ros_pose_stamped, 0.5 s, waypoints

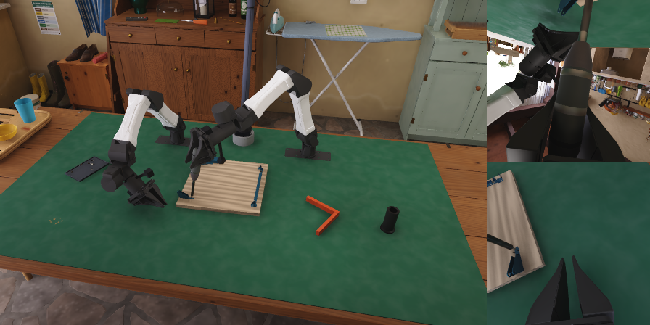R 542 -184 53, 17 69 -71, 97 -25 0, 12. L 449 -103 172, 67 -69 -29, 72 70 1, 35. Camera 1441 267 916, -80 -15 -58, -18 98 0
right_pose: {position: {x: 0.5424, y: -0.1841, z: 0.0529}, orientation: {x: -0.730, y: -0.565, z: -0.302, w: 0.236}}
right_gripper: {position: 0.0124}
left_pose: {position: {x: 0.4495, y: -0.1029, z: 0.1716}, orientation: {x: 0.313, y: 0.738, z: -0.231, w: 0.551}}
left_gripper: {position: 0.0351}

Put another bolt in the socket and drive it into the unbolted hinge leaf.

right_pose: {position: {x: 0.5423, y: -0.1840, z: 0.0530}, orientation: {x: -0.731, y: -0.565, z: -0.301, w: 0.237}}
left_pose: {position: {x: 0.4501, y: -0.1037, z: 0.1648}, orientation: {x: 0.314, y: 0.740, z: -0.230, w: 0.548}}
left_gripper: {position: 0.0251}
